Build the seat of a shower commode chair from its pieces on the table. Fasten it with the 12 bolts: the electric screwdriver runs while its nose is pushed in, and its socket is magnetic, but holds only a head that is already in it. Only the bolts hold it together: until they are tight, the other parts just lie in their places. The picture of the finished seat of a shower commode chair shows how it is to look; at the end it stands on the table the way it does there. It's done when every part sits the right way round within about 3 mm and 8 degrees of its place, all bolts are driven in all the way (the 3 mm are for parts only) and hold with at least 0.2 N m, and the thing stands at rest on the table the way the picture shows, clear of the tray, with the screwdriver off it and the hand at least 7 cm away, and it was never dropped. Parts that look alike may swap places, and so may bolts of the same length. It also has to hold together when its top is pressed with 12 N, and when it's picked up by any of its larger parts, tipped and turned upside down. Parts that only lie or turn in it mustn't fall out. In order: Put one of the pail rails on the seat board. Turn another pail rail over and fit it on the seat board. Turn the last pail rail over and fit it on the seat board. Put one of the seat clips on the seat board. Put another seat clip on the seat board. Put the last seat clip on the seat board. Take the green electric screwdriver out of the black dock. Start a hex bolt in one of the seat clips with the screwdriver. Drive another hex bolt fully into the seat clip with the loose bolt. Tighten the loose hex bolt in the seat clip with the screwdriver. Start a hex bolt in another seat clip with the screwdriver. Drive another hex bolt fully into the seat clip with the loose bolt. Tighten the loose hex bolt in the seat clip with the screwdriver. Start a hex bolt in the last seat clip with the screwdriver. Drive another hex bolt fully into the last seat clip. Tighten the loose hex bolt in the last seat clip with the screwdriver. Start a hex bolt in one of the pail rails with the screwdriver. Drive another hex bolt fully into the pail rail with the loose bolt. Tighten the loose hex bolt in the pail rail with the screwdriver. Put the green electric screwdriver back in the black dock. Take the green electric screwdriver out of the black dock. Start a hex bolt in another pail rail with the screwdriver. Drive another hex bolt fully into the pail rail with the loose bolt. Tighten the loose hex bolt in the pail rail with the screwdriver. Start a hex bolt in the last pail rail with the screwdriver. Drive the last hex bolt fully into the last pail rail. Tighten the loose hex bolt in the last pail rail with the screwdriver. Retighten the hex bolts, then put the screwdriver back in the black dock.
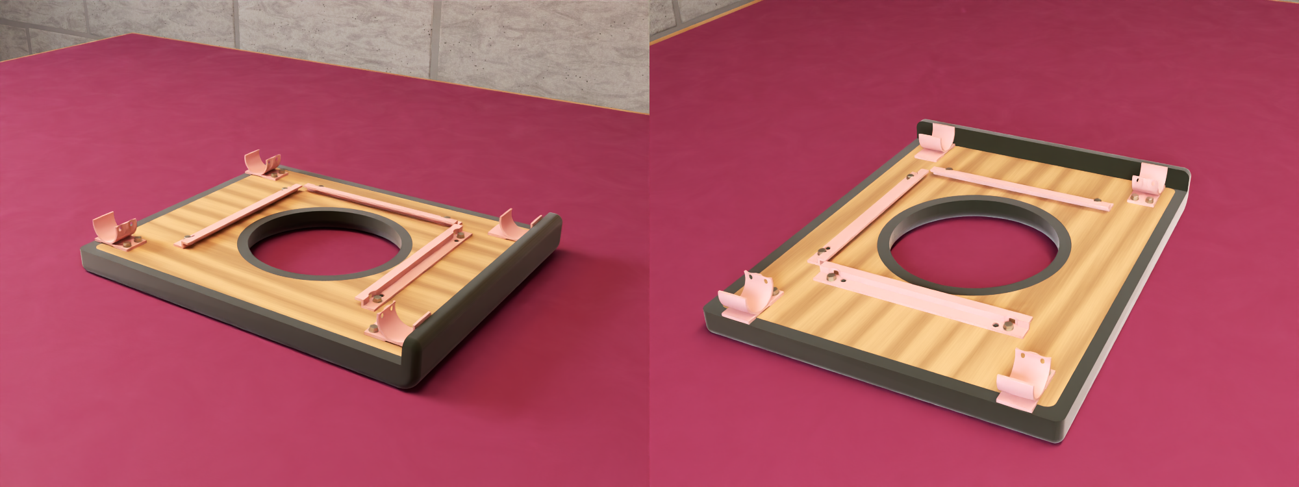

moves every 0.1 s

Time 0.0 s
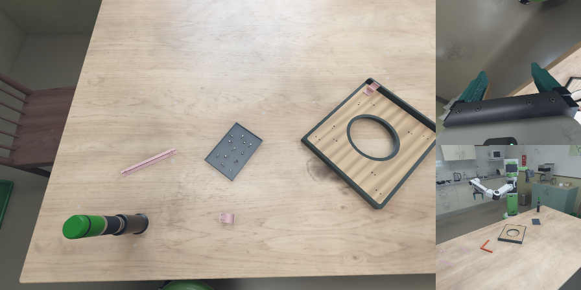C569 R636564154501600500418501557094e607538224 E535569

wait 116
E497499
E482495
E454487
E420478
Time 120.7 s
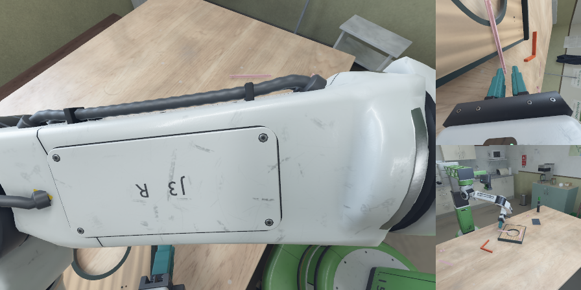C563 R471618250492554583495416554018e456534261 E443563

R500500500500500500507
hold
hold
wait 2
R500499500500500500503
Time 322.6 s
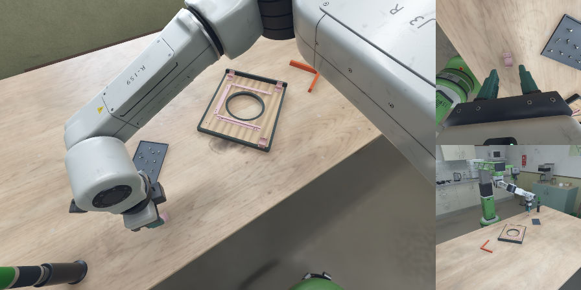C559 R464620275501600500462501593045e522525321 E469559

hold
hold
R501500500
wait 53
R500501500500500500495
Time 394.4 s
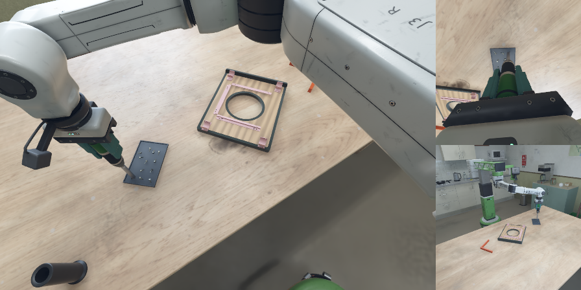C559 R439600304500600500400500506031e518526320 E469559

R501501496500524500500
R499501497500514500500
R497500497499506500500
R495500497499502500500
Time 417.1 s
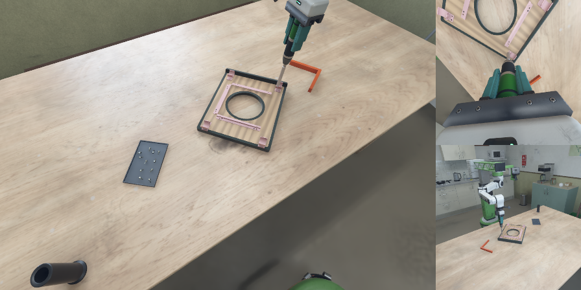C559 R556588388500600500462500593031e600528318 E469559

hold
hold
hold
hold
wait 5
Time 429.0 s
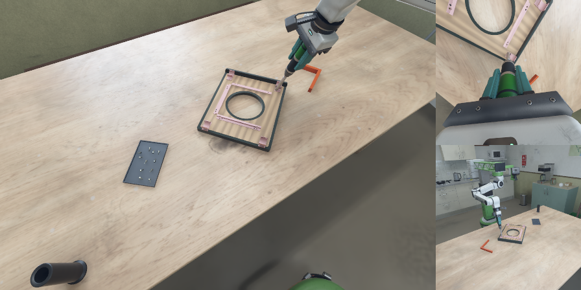C559 R561597379488595528464469588031e623537300 E469559

R510507479517500507500
R506502486511500505500
R504497492506500503500
R501491497
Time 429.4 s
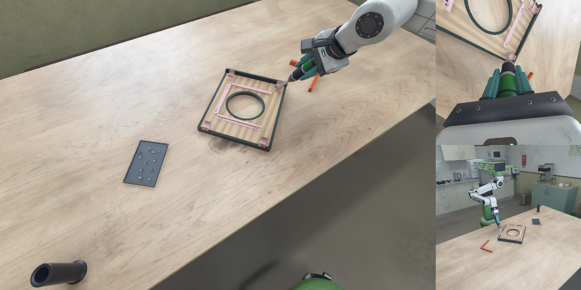C559 R564598373481587545468451581031e633543287 E469559

R500486500500500501500
R500487500
R500490499
R497487496500498499500
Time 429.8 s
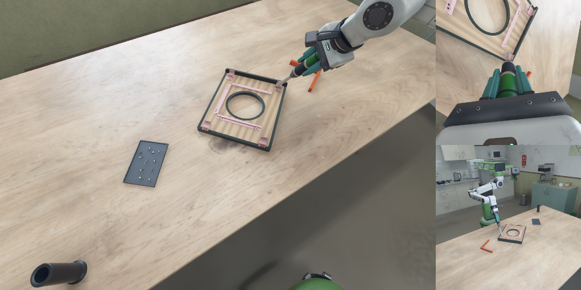C559 R564593373480587545468451581031e634541287 E469559

R492481494500496497500
R480483487500491494500e495487510
R467489481500486492500
R456494476500482490500
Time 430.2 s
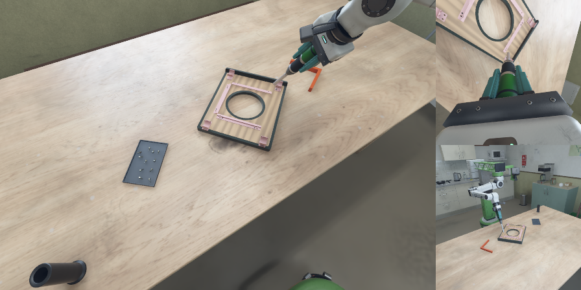C559 R556587368481589542454454576031e632535290 E469559

R451496475499480488500
R449496473498479488500
R449496472498478489500
R450496471498477490500
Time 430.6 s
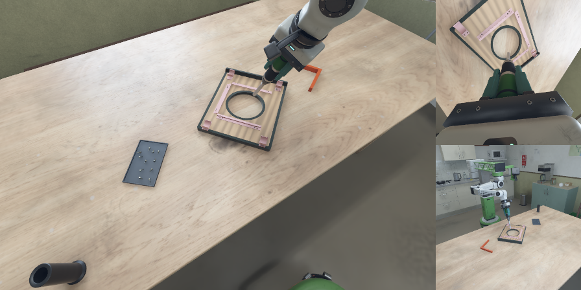C559 R535586356485592535426466558031e620526304 E469559

R450496471498477490500
R449495472498477490500
R449496472498477490500e453491529
R449497473498477491500
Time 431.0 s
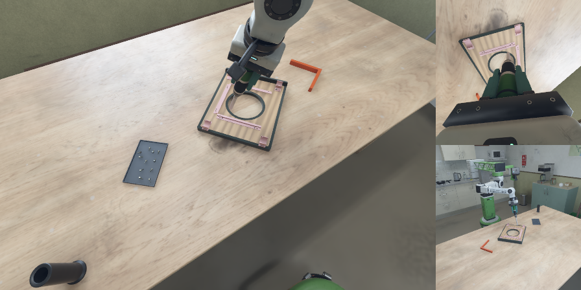C559 R514584344489596527407480530031e602521316 E469559

R449496474497477492500
R449496473497477493500
R450495472497477493500
R450496472497477493500
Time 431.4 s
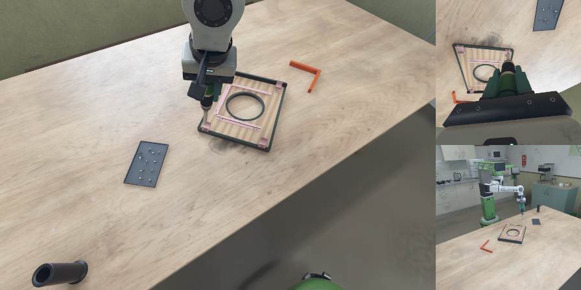C559 R492585333492598520400492497031e579519325 E469559

R449497473496477494500
R449498473496476495500
R449498472496476495500
R450497472496476495500e442506498
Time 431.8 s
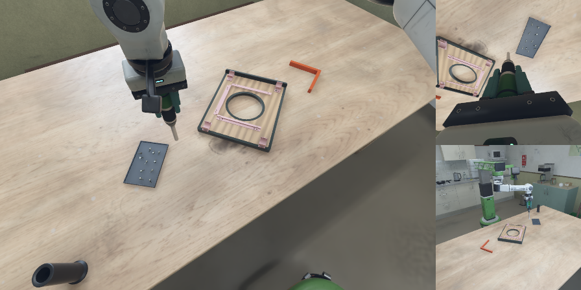C559 R470584321495599511407500463031e554519328 E469559

R449497473496476496500
R450498474496477496500
R452500474496477497500
R460504478496481498500
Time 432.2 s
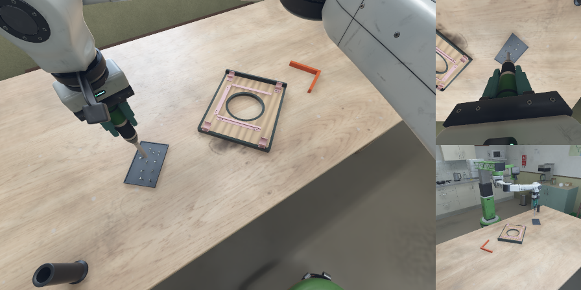C559 R449584310499600504426502433031e531522324 E469559

R471509484497486499500
R484518492498492500500
R493524497
R498522500500499500500
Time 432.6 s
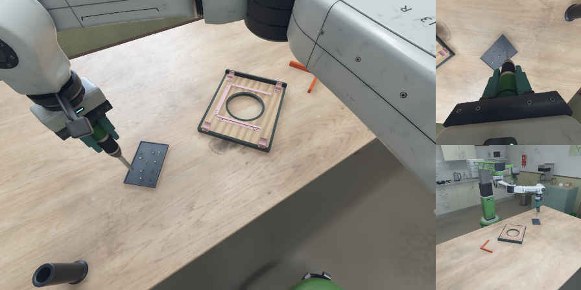C559 R440592306500600500435500424031e522527321 E469559

R499514500
R500506500
hold
hold
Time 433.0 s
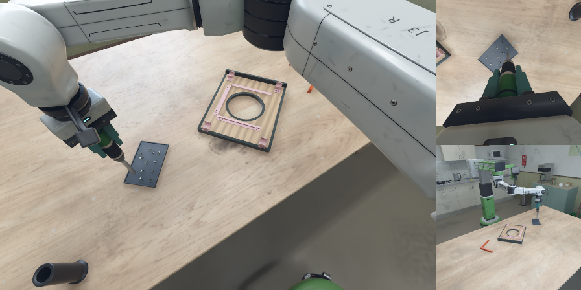C559 R440596306500600500436500423031e521529321 E469559

hold
hold
hold
R500499500
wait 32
R501499500
R503501498
R505504496
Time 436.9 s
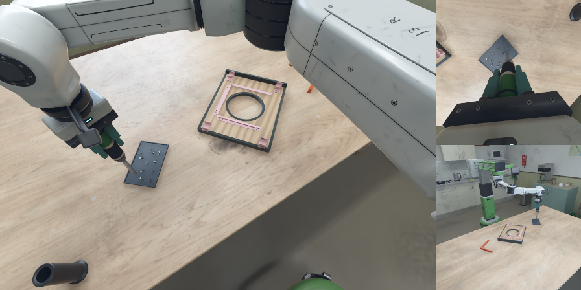C559 R441597305500600500436500423031e521530321 E469559

R506507494
R506508495
R504506497
R502504499500501500500
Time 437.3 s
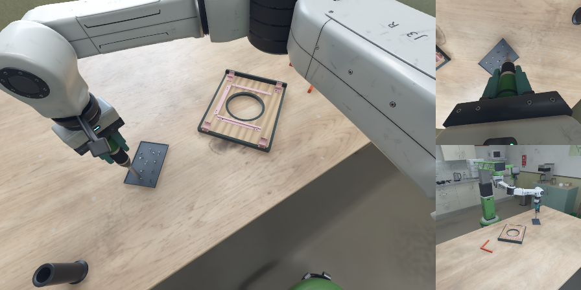C559 R443600304500600500436500423031e523531321 E469559

R500502499500502500500
R500501500500505499500
R500501500500512499500
R500502499500521500500
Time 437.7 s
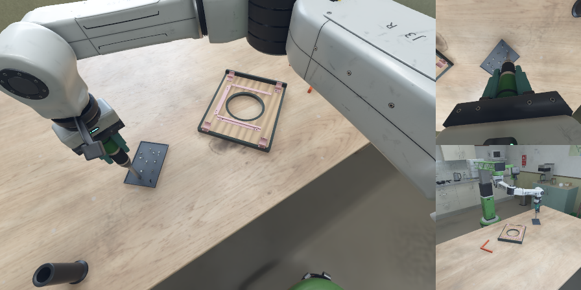C559 R443600304501600500426501432031e522531321 E469559

R499501499500531500500
R498501499500537500500
R498501499500540500500
R498501499500541501500
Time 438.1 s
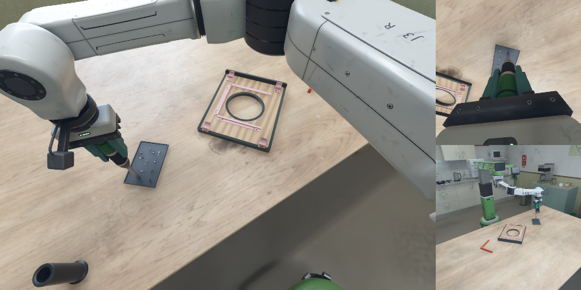C559 R442600303501600500402501480031e522531321 E469559

R498501499500541501500
R498501499500541500500
R498501499500541500500
R498501499500541500500
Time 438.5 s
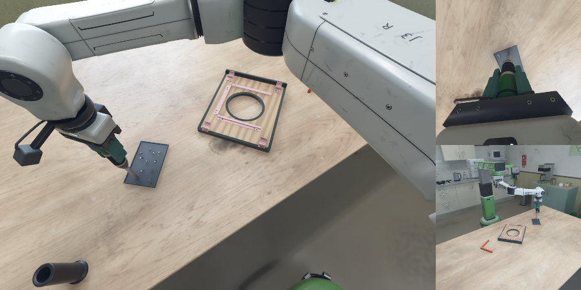C559 R441600303501600500408501538031e521531321 E469559

R498501499500541501500
R498501499500541501500e499505499
R498501499500541500500
R498501499500541500500
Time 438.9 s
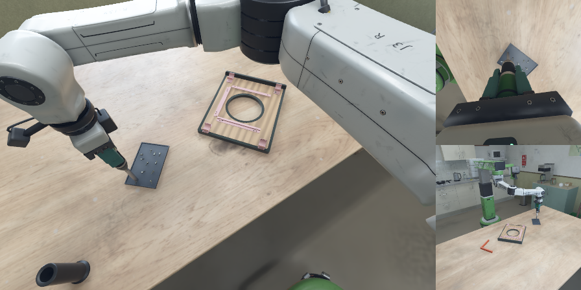C559 R435599302501600499445501584031e515532319 E469559

R498501499501541500500
R498500500501539500500
R498500500500534500500
R498500500500527500500
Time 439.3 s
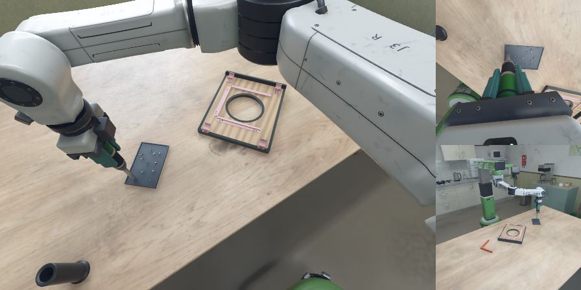C559 R434599302501600499495501600031e514532318 E469559

R498500499500517500500
R497500498500508500500
R494500498500503501500
R492500497
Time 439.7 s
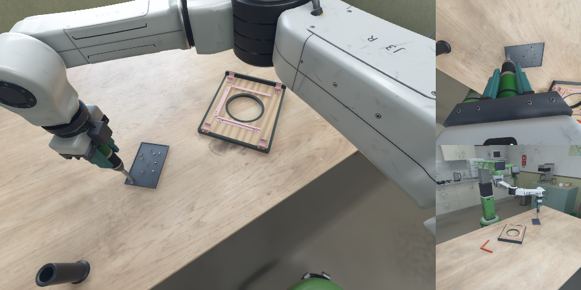C559 R432599301501600499507501600031e512532318 E469559

R493500497
R494500497500500500500
R495500497
R496499497
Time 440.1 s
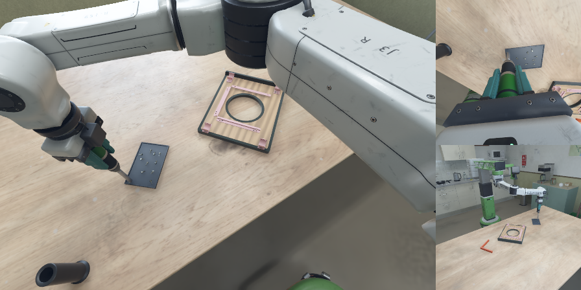C559 R430599300502600501508499600031e509531316 E469559

R499496497
R502492498
R507488498
R511488500
